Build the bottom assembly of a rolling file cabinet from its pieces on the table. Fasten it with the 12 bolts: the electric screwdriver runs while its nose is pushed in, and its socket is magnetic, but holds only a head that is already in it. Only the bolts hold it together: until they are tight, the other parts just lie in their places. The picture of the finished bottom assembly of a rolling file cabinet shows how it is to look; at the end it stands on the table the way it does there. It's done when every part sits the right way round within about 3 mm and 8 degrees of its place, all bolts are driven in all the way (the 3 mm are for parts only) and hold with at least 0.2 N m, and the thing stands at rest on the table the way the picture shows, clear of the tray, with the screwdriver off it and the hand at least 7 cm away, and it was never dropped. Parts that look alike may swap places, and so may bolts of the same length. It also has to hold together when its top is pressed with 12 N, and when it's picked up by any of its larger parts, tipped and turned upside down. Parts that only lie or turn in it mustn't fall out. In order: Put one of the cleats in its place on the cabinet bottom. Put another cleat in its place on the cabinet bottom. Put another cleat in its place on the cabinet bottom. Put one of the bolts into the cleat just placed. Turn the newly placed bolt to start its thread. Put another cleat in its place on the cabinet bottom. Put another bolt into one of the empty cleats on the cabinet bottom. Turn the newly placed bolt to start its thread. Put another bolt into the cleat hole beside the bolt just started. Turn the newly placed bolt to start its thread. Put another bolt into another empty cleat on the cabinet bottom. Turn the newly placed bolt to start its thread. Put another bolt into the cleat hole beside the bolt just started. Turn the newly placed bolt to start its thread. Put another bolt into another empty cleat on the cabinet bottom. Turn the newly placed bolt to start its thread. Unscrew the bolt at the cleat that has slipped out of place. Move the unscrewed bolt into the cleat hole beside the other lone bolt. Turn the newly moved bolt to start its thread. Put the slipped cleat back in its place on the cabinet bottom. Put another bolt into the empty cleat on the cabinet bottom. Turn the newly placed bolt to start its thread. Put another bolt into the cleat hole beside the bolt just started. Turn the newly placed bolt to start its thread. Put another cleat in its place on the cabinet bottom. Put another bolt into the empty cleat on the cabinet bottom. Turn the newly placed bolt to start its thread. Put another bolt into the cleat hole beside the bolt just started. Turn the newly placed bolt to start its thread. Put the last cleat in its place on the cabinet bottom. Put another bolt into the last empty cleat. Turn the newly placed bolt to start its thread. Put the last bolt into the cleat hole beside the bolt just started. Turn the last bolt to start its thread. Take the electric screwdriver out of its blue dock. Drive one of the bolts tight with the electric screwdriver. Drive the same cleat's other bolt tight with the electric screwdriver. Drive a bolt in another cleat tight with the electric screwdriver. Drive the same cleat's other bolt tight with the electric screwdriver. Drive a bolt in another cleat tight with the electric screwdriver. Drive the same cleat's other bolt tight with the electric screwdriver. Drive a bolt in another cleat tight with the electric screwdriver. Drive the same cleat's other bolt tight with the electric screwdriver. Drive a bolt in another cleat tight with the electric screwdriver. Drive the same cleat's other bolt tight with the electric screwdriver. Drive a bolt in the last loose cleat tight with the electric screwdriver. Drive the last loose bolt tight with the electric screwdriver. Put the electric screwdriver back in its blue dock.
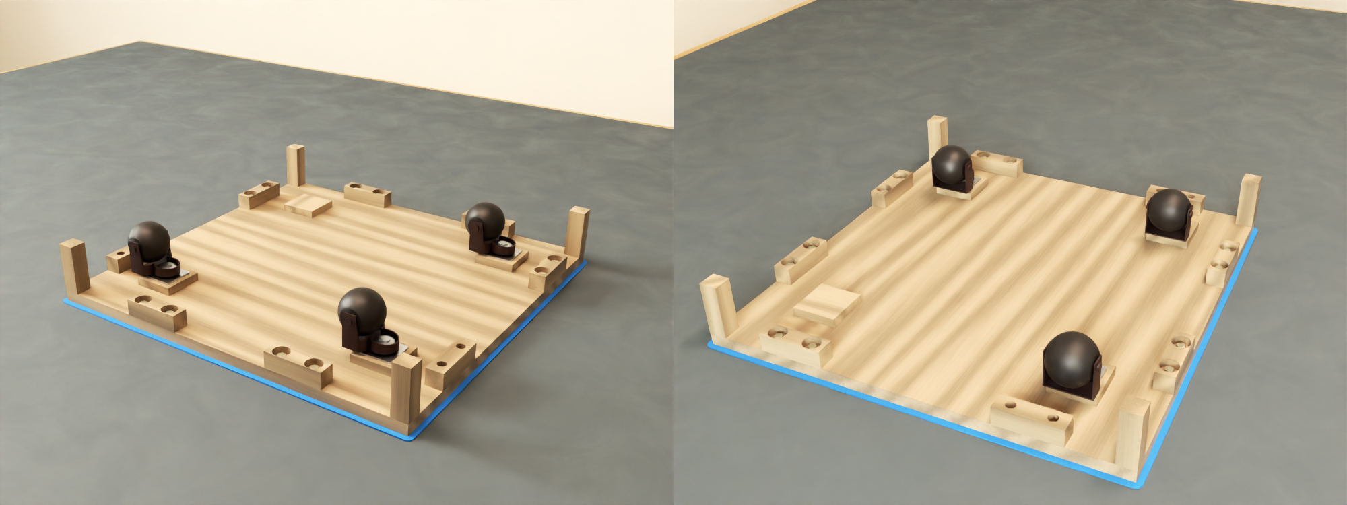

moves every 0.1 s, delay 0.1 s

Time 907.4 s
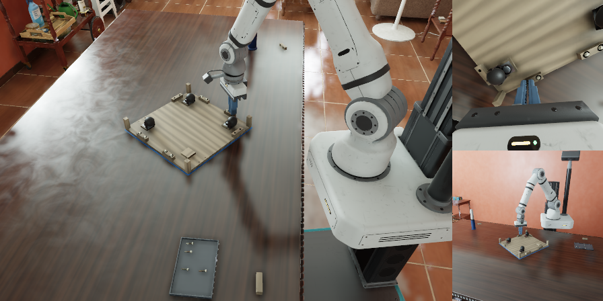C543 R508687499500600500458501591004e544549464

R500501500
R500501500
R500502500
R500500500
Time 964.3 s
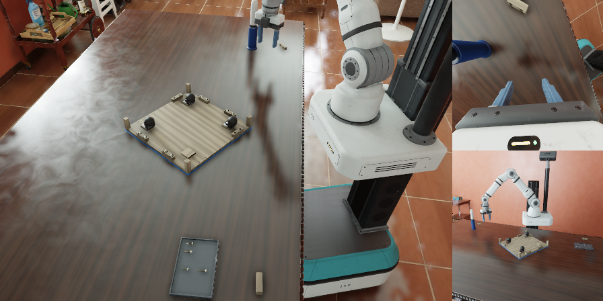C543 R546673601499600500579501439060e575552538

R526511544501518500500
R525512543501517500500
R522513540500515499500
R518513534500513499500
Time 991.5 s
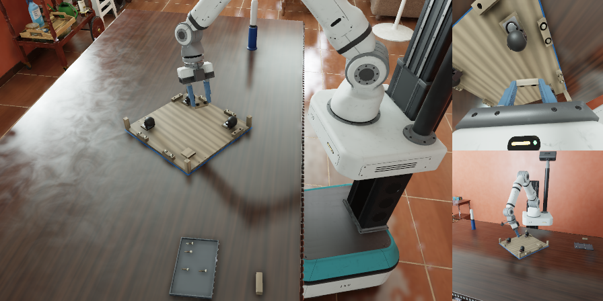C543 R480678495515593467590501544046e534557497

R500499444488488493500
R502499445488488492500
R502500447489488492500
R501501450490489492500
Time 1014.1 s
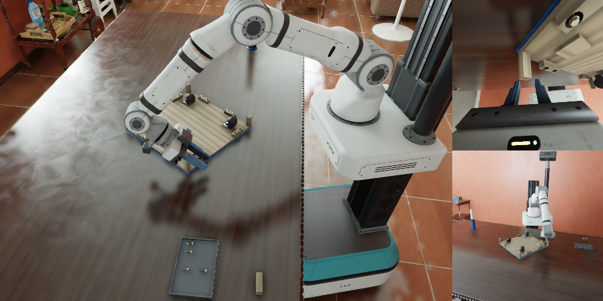C543 R489682431575566499501501600028e515586451

R505500486500480498500
R505499486500481498493
R505499486500481499500
R504499487500481499500
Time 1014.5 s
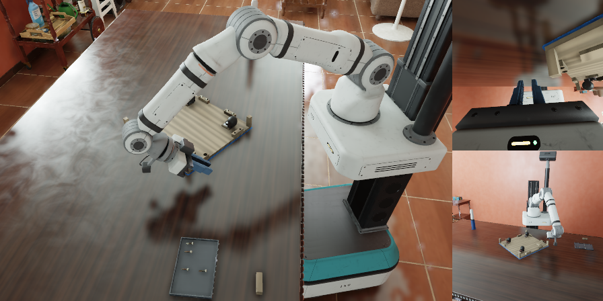C543 R491682426574565518475501597013e516589443

R503499486501481499500
R503500486501481499500
R503500486501481499500
R503499486501481499500
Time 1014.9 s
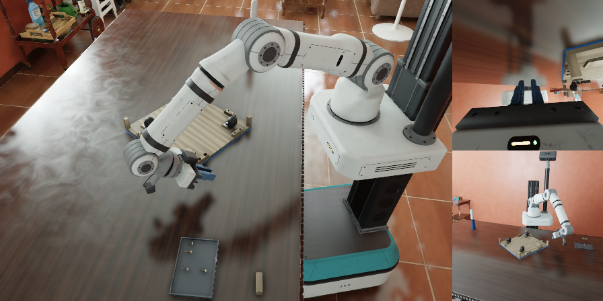C543 R493682419566563541446501584013e521592431

R503499486501481499500
R503499485501480499500
R503499485501480499500
R503499485501481500500
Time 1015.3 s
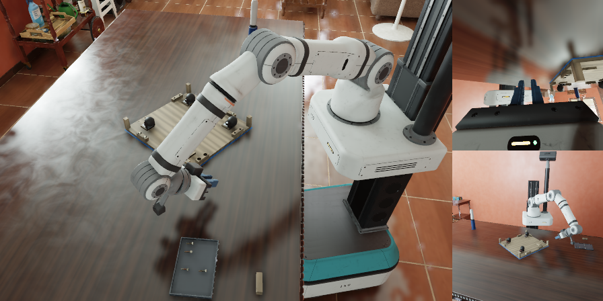C543 R494681413552562559424501565013e526593421

R502499485501481500500
R502499485501481499500
R502500485501481499500
R502500485501481500500
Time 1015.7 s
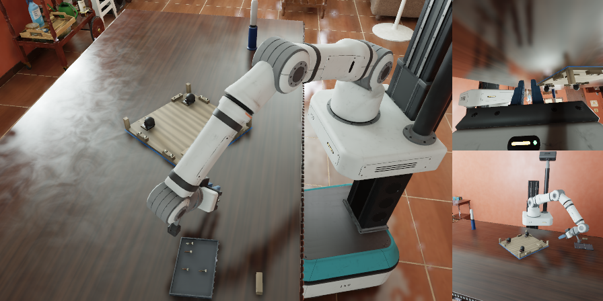C543 R494681407534560572409501541013e533593414

R501499484501481500500
R501498483501481500500
R501499483501481500500
R501499483501481500500
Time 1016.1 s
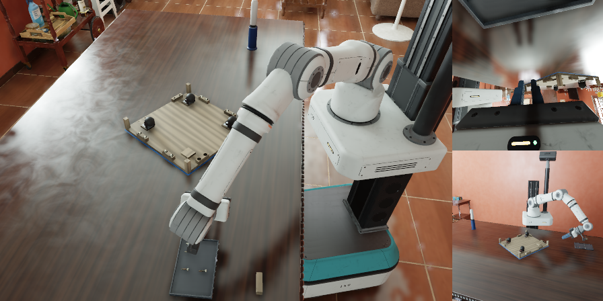C543 R495681400512559580401501514013e540592407

R501500483501480500500
R500499482501480500500
R500499482501481500500
R500498482501481501500
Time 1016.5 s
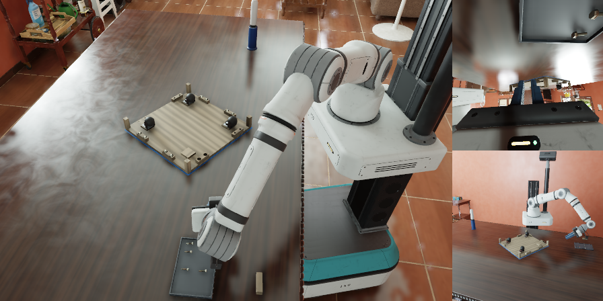C543 R495681393491558581401501488013e545590403

R501499482501481501500
R502499481501481501500
R502500481501481500500
R502499481501481500500
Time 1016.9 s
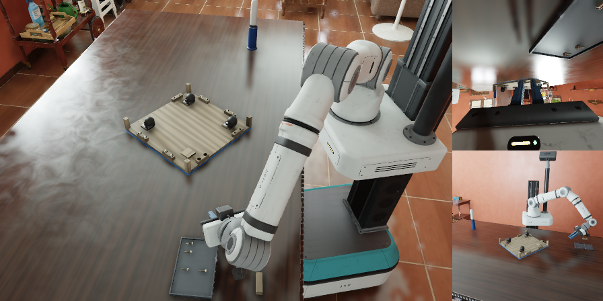C543 R495680384466556575409501458013e554587399

R502498481501480501500
R501499480501480501500
R501500480501481501500
R502501480501481501500
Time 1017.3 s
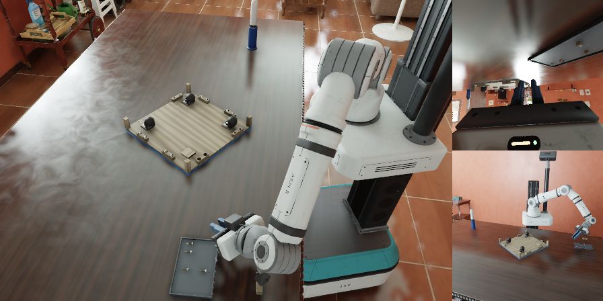C543 R495680376445554563425501434013e560584397

R503501480501481501500
R503501480500481501500
R502501479500481501500
R502500479500480501500
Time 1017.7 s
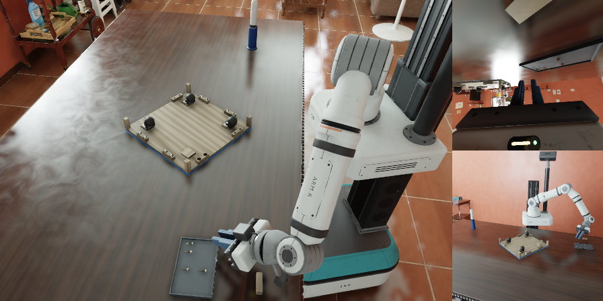C543 R496681368430553548444501417013e564581397

R503501480500481501500
R502501481500482501500
R502502482500484501500
R503502483500486501500
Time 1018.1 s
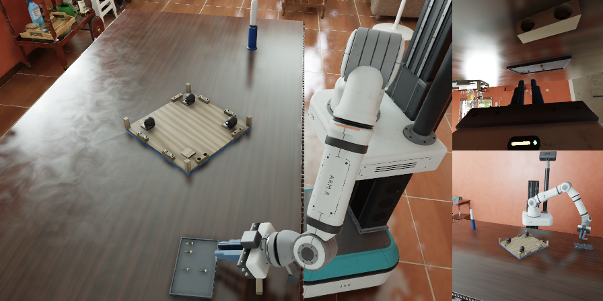C543 R497681358418551525472500404013e568578397

R503503486500488501500
R502503489500490501500
R501505493500493500500
R500507496500496500500
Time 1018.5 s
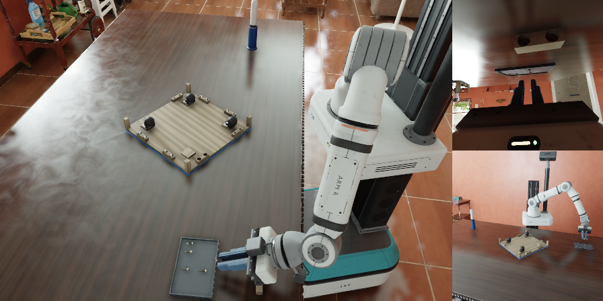C543 R498682353414550512486500401013e569578396

R500507499
hold
R500500500
hold
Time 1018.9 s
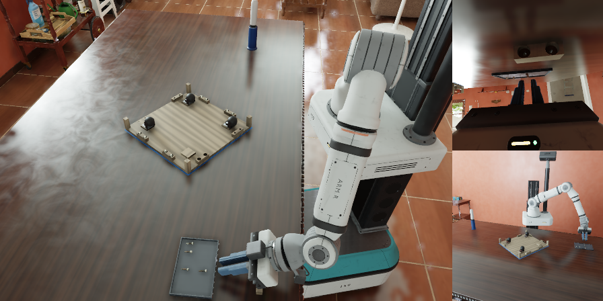C543 R498685352414550509490500401013e569579396

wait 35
R498500500
R496501500
R495502501
R495502501
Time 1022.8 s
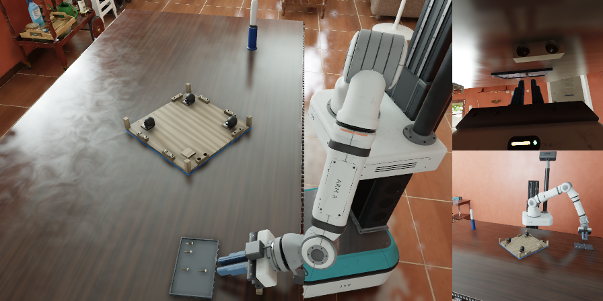C543 R497685352414550509490500401013e568579396

R495501500
R495501500
R495501501
R495501501
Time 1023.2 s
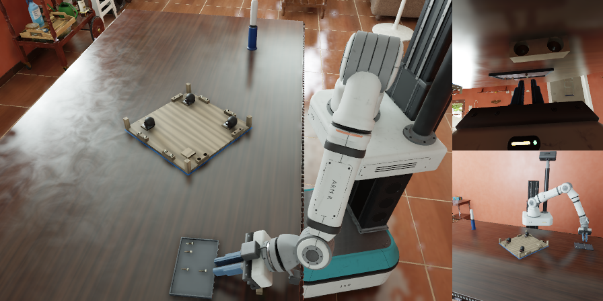C543 R495686352414550509490500401013e567580396

R495501501
R495502501
R494502501
R494501500
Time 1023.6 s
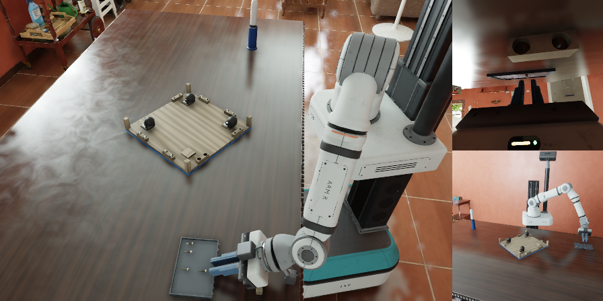C543 R493686352414550509490500401013e565581396

R495501500
R496501500
R495502501
R495502502
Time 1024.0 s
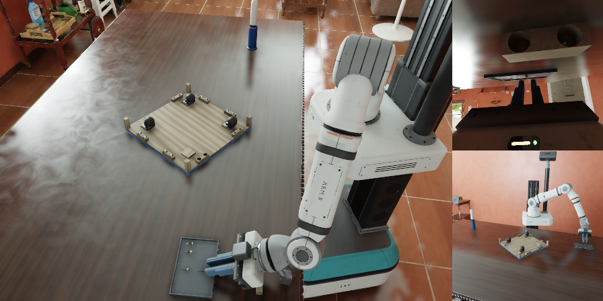C543 R490687352414550509490500401013e564582396

R495503502
R496504501
R497505501
R498505500
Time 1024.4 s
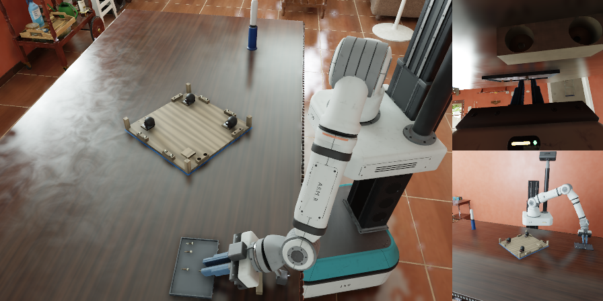C543 R488689353414550509490500401013e563583396

R499503500
hold
R500501500
hold
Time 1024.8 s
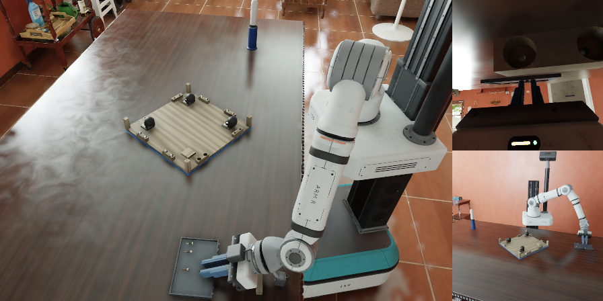C543 R488690353414550509490500401013e562584396

R500501500
hold
R500501501
R500502500
hold
R500500500
hold
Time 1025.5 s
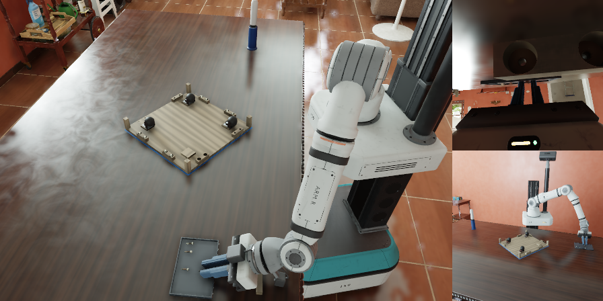C543 R488690353414550509490500401013e562585396

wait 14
R500500500500500500495
hold
hold
R500500500500500500497
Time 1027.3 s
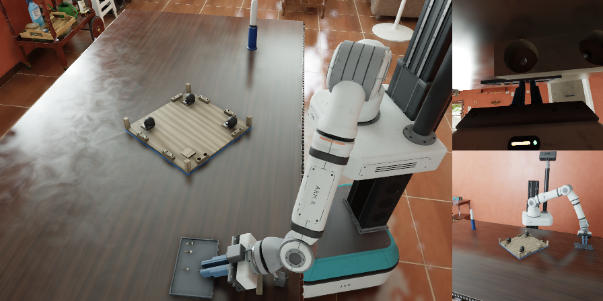C543 R488690353414550509490500401007e562585396

hold
hold
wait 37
R500498500
R501492500
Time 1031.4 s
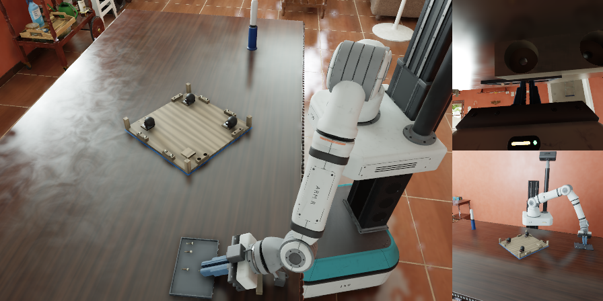C543 R488690353414550509490500401006e562584396

R501487503500500499500
R500488510499502496500
R498491519499504492500
R497493526499505488500
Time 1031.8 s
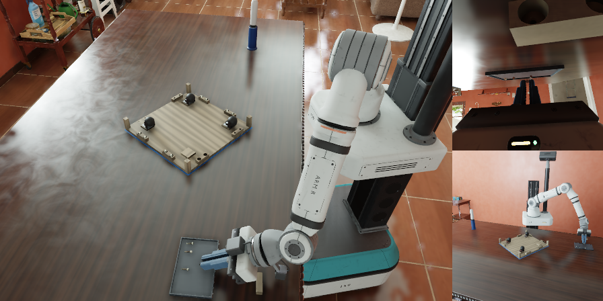C543 R488686357417555511487500401006e562578400

R497495532498506486500
R497497536497507485500
R497497538497508483500
R496497540497508483500
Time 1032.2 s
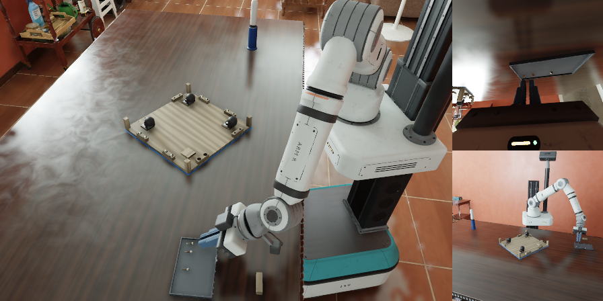C543 R487684372433572516478500403006e558568410

R496497540496508483500
R497497540495508483500
R497496539495508483500
R497497538495508484500
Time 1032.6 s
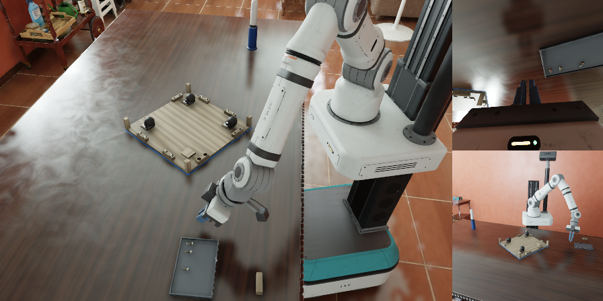C543 R485683387452586517468500405006e553561420

R497497537495508484500
R498496537494508484500
R498495537493508484500
R498495537493508484500
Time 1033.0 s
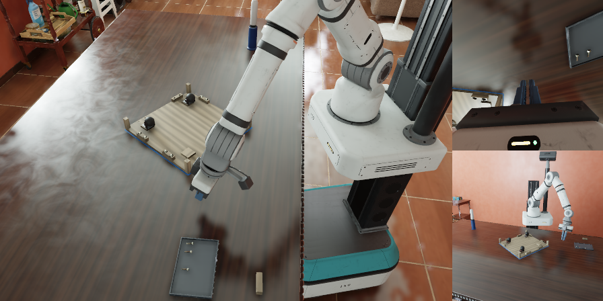C543 R484681405478597512456501410006e547555435

R498495537493507484500
R497495536492507485500
R497495535491507485500
R497496535491508485500
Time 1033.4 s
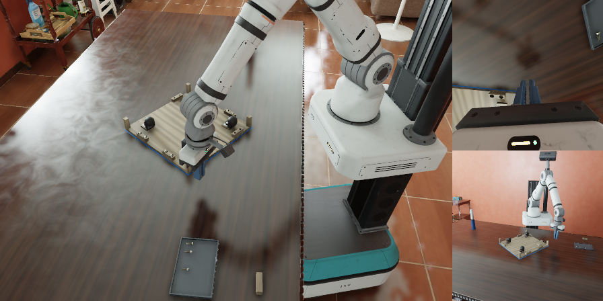C543 R483679421501600501447502415006e541553448

R497496534491508486500
R497497533491507487500
R498498530491506488500
R499500527492505489500
